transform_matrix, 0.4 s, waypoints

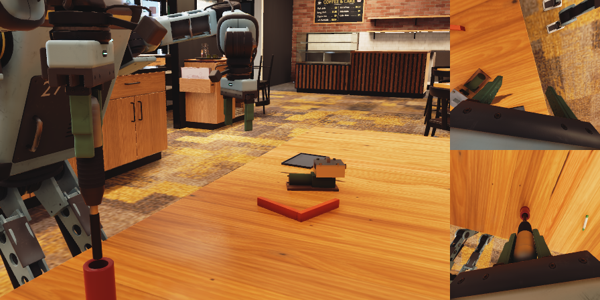R 572 -410 250, -1 -1 -100, 51 -86 0, 32. L 428 270 152, -1 0 -100, -86 50 1, 90. Base. Camera 970 -792 369, -47 85 -24, 88 48 -1
right matrix: 0.861 0.508 -0.014 0.572 0.508 -0.861 -0.008 -0.410 -0.016 0.000 -1.000 0.250; gripper: 0.032
left matrix: -0.504 -0.864 -0.006 0.428 -0.864 0.504 0.005 0.270 -0.001 0.008 -1.000 0.152; gripper: 0.090
base: 0.000 0.000 0.000

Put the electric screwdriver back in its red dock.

right matrix: 0.862 0.507 -0.013 0.572 0.507 -0.862 -0.008 -0.412 -0.015 0.000 -1.000 0.202; gripper: 0.000
left matrix: -0.504 -0.864 -0.006 0.427 -0.864 0.504 0.005 0.270 -0.001 0.008 -1.000 0.153
